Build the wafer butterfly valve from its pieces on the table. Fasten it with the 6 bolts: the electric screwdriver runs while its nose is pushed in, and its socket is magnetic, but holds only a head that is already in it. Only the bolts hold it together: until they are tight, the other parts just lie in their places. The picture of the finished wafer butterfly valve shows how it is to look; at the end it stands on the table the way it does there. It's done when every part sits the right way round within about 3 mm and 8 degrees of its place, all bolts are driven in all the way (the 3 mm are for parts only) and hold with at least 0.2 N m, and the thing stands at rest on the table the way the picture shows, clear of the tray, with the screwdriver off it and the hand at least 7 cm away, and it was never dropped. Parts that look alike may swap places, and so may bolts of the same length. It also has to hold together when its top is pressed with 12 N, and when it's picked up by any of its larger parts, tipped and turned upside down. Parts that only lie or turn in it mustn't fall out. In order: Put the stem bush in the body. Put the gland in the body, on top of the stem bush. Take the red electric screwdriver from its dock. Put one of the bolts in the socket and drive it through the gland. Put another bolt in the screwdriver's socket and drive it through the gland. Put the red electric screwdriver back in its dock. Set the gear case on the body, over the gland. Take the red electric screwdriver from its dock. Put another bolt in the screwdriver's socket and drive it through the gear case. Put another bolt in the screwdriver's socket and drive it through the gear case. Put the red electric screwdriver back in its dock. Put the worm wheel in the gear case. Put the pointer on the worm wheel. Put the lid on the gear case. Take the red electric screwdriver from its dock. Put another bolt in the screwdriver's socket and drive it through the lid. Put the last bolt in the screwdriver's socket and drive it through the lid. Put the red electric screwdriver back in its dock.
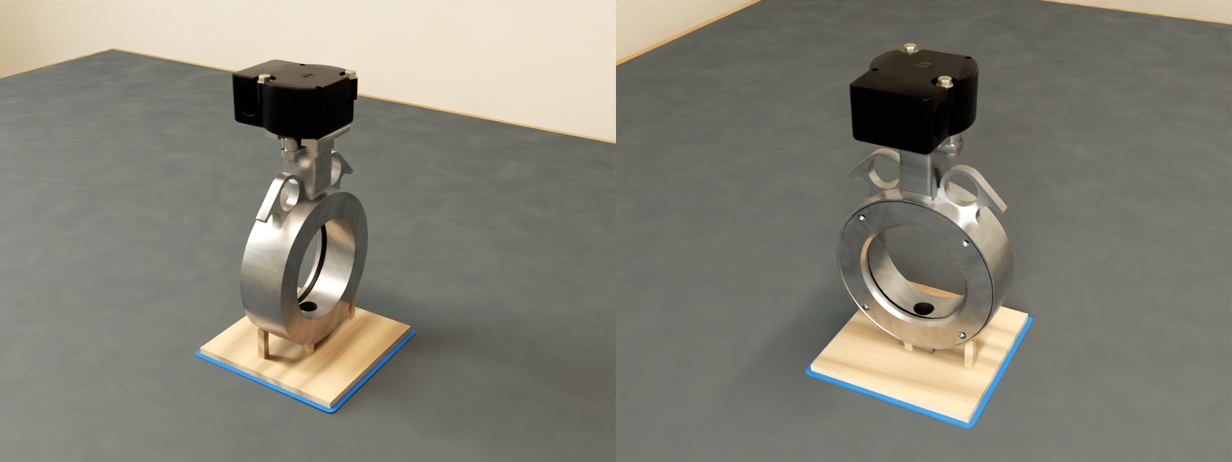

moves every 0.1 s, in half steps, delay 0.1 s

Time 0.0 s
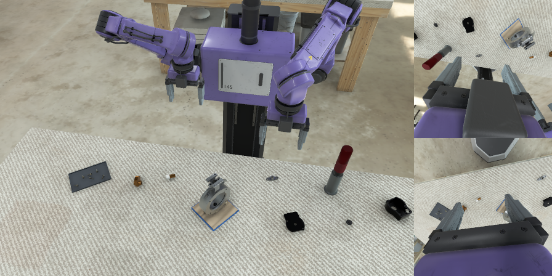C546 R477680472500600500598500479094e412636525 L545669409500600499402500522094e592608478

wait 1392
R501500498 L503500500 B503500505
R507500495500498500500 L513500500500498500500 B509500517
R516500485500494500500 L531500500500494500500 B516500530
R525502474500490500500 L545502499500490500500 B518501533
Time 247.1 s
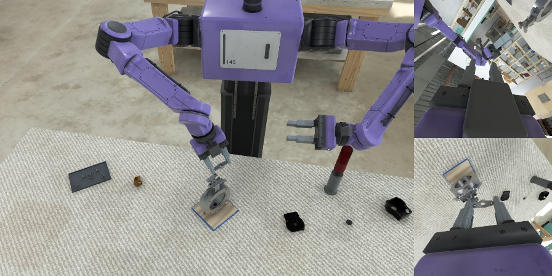C546 R504698413528596497587476543046e428620470 L553671424401501514489550414034e656628470

R477520483500468540500e554492467
R479518485500470537500
R482514487499476528500
R487510491500482521500
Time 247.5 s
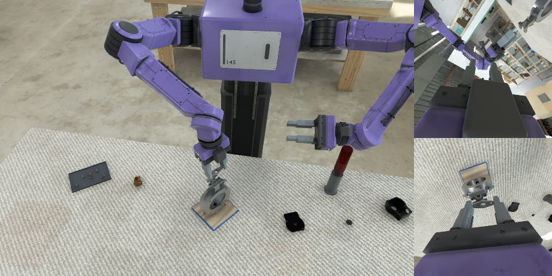C546 R500701411508600500581493558046e437618465 L553671424401501514489550414034e656628470

R491506495500488513500
hold
R498502499499496504500
hold
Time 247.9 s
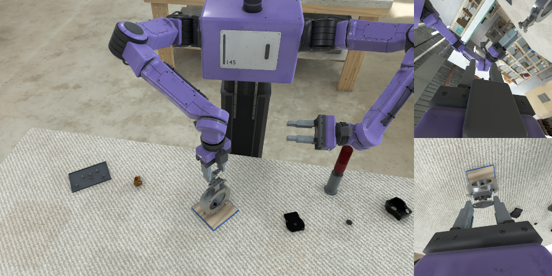C546 R499702410501600500577499563046e441617463 L553671424401501514489550414034e656628470

hold
R500500500
hold
hold
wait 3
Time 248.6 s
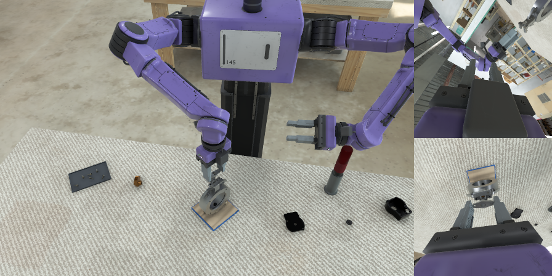C546 R499702410500600500577500564046e441617463 L553671424401501514489550414034e656628470

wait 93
R500502500
R500504500
R501510498498500499500
R501516498
R501520498497500497500
R500522500
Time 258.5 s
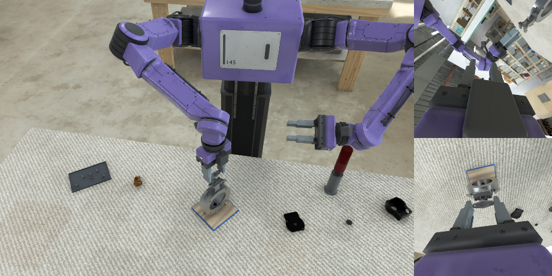C546 R499703409500600499577500564046e441618463 L553671424401501514489550414034e656628470

R500520500
R500514500
R500508500
hold
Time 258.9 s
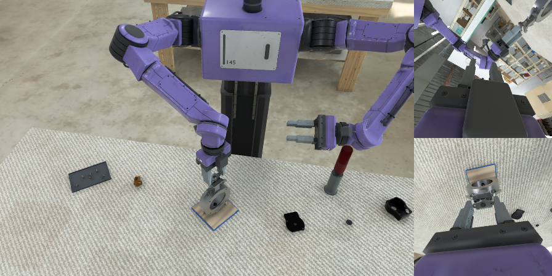C546 R499706409501600498577500564046e441619462 L553671424401501514489550414034e656628470

hold
hold
R500500500
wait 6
R500502500
hold
R501504498
R500506497
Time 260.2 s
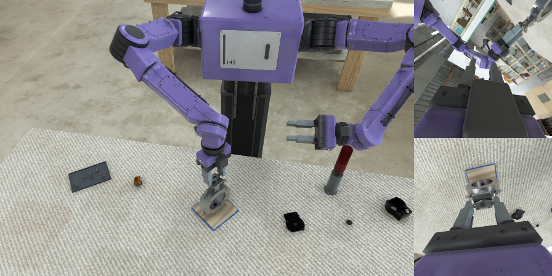C546 R499707409501600498577500564046e441619462 L553671424401501514489550414034e656628470

R500506500
R500508500
R500500500
hold
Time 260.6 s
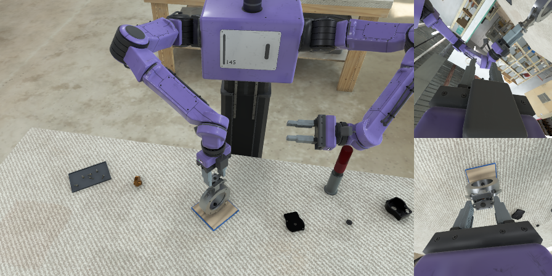C546 R499707409501600498577500564046e441620462 L553671424401501514489550414034e656628470

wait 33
R499500502
R497502503
hold
R497502503
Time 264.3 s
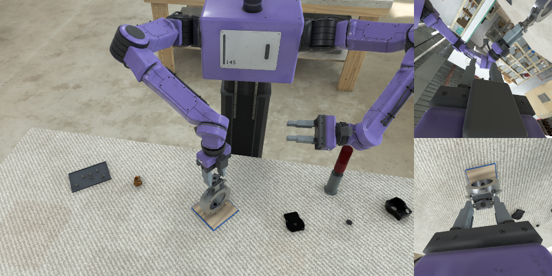C546 R499707409501600498577500564046e441619462 L553671424401501514489550414034e656628470

hold
R499500502
hold
hold
hold
R501500498
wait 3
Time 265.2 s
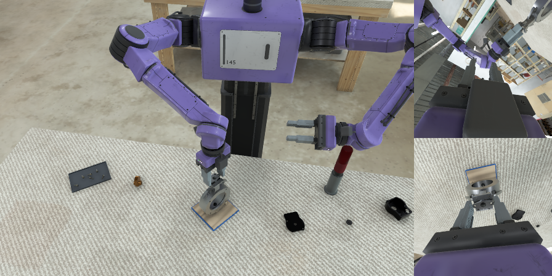C546 R499708409501600498577500564046e441619462 L553671424401501514489550414034e656628470

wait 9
R500502500
R500504500
R500506500
R500508500
R500508500
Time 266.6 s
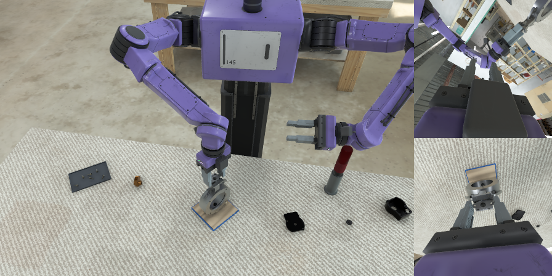C546 R499708409501600498577500564046e441620462 L553671424401501514489550414034e656628470

R500508500
R500508500
hold
R500506500
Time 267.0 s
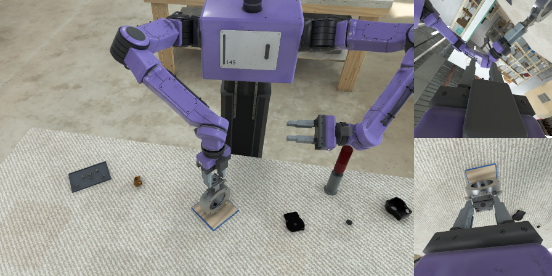C546 R499709409501600498577500564046e441620461 L553671424401501514489550414034e656628470

R502506501
R502508501
R502508501
R500500500
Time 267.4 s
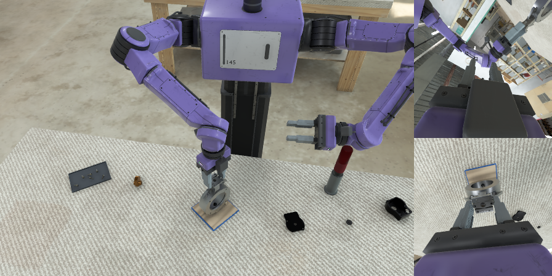C546 R499710409501600498577500564046e442621461 L553671424401501514489550414034e656628470

hold
R500496500
hold
hold
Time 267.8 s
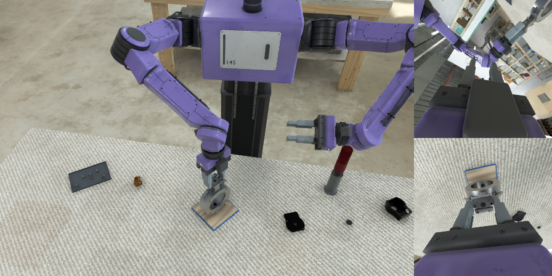C546 R499710409501600498577500564046e442621461 L553671424401501514489550414034e656628470

hold
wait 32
R500500500500500500514
R502500501500500500512
hold
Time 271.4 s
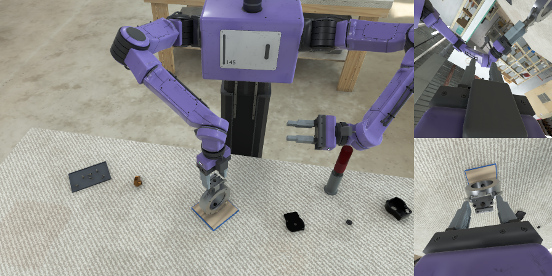C546 R499710409501600498577500564058e442620461 L553671424401501514489550414034e656628470

hold
R500498500
R500496500
R499494502
R499486502
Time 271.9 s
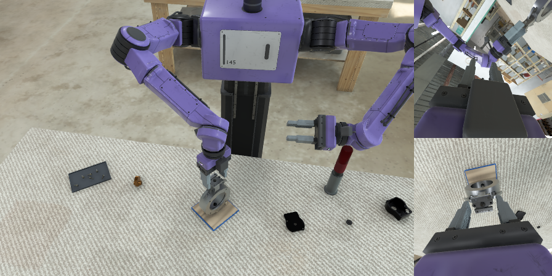C546 R499710409501600498577500564058e442620461 L553671424401501514489550414034e656628470

R499480502
R500468500
R498458499
R498450499
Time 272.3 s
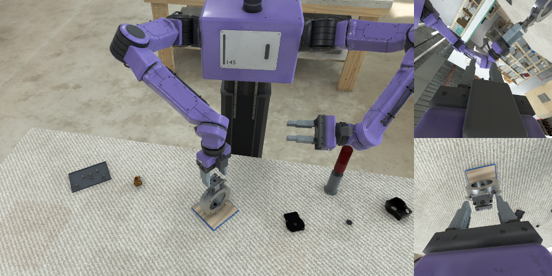C546 R499707409501600498577500564058e441619462 L553671424401501514489550414034e656628470

R500448500
R500456500
R500466500e496490507
R500480500
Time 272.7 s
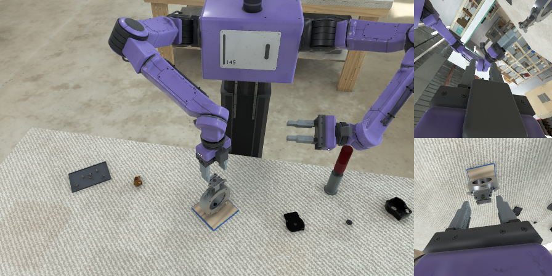C546 R499700409501600498577500564058e441615464 L553671424401501514489550414034e656628470

hold
hold
R500498500
hold
hold
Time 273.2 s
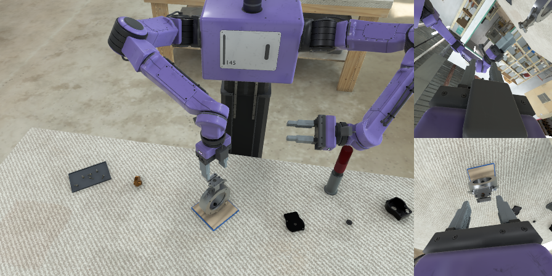C546 R499698409501600498577500564058e441615464 L553671424401501514489550414034e656628470

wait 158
R492502503500506500500 L504502501494500498500
R481506507501514498500 L510504501485502493500
R457512513501530498500 L521510503466504484500
R432520521501548498500 L534516503444508476500
R406528530503566500500e445492540 L549524505422514465500
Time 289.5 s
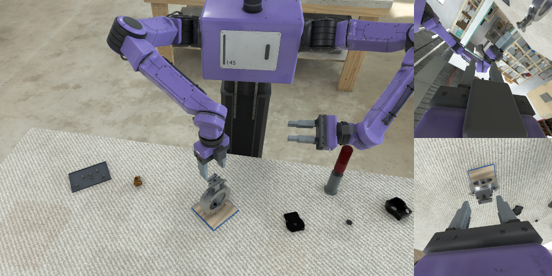C546 R497698410502600498580500559058e439614465 L555672424401504514489546412034e657628471

R385536539503580500500 L560530504406520456522
R373540544503590500500 L570532504395530450500
R364542545502594501460e430496564 L574532503391538449500
R360542546503596503460 L577534503392548447500
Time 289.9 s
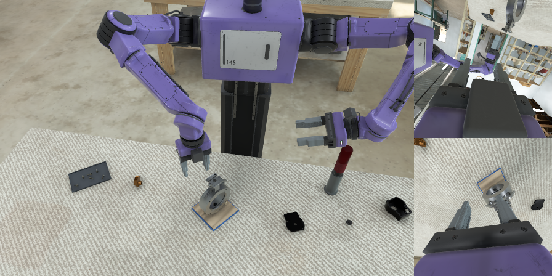C546 R482703414501600499596499527058e431613472 L562676425406529515487507401056e660626479

R362542548503596503460 L580534502396556446500e510484540
R363542546504596501485 L581534504402564445500e518526537
R366544546502596501500e446510567 L583530505408572445500e524576534
R366544546503596503500 L584528503416578444500e522590524
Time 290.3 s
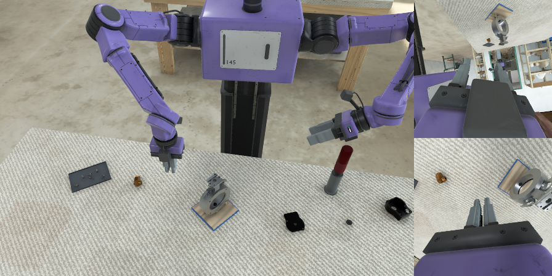C546 R462709421500600500597500478010e421613482 L573680425421560512459463417056e662625485

R366544546503596503500 L585528499423582442500e514576512
R363542546503596503500 L585528499432584442500
R363544546502596504500 L582526496440584444500e501520498
R363544546502596504500 L575520498450582447500
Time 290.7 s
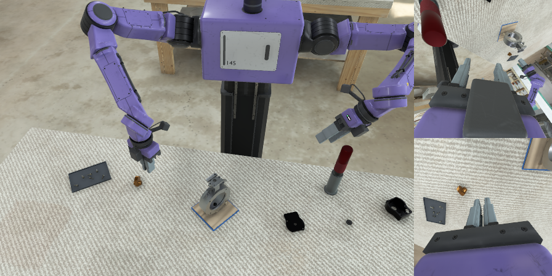C546 R442716427500600501575501434010e413615491 L585685426446584509421454460056e665637488

R363544546502596504500 L568518500462576452500
R366544546502596504500e472518545 L560514501471570457500e498490493
R366542546500596503500 L552512500478562461500
R366544549500596506500 L546512502485556466500
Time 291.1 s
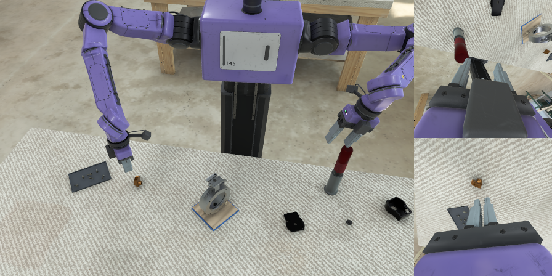C546 R422722434499600502535502406010e409617499 L596688426472596504404472505056e665637488

R365544550500596506500e481522534 L541510501488550468500
R365542550500596506500 L536508501491544471500
R368538547500592506500 L531506500492538475500
R377536545499586504500e489526516 L524504500494530479500
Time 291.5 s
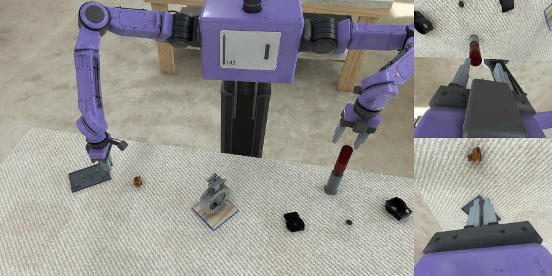C546 R402729441499600503486503401010e406621504 L602689426489599502406489532056e664636487

R388534541499578504500 L518504500495522485500
R401530536499570504500 L513502500498514490500
R412526532500562506500e493524499 L507502501498508496500
R423526526500554506500
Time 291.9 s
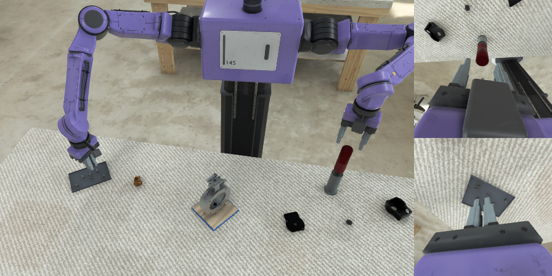C546 R385734447498600504446502416010e404625506 L605690426498600499411499545056e664635487

R431530522499548504500
R444538516500540503500
R458542512499530502500
R475542505499518502500
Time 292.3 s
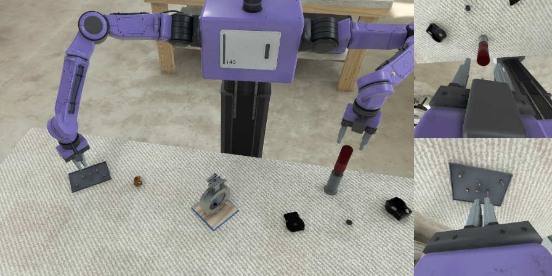C546 R374739451497600505426501433010e404628505 L606690426499600499412499547056e664635487

R487536502499510502500
R494524500
hold
R500506500
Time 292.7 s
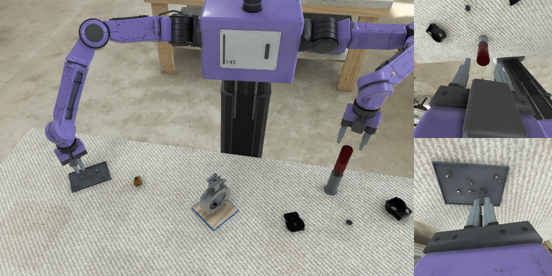C546 R370744452497600505420501440010e404632502 L606690426499600499412499547056e664635487

hold
hold
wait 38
L500502500
L500506500
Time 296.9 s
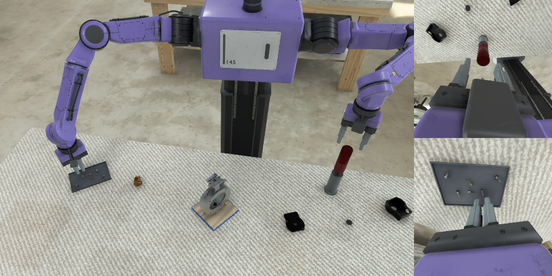C546 R370745452497600505420500440010e404633502 L606690426499600499412499547056e664635487

L500516500
L498528499
L497542500
L497556500
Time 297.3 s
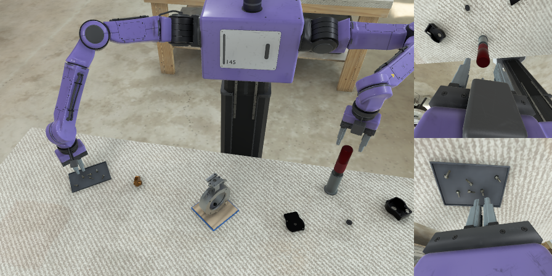C546 R370745452497600505420500440010e404633502 L605693426499600499411499547056e664635486

L496568502
L497576500
L499578502
L500574500
